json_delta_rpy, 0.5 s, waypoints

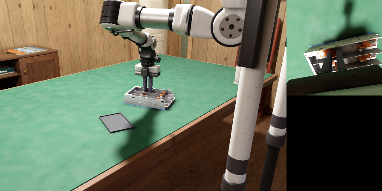R 716 -194 805, 0 -1 -100, -94 -35 0, 13. Base. Camera -82 706 1224, 63 -69 -35, -74 -68 0

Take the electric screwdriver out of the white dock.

{"arm": {"position": {"x": 0.3, "y": 0.4, "z": -1.3}, "grip": 0.26}}
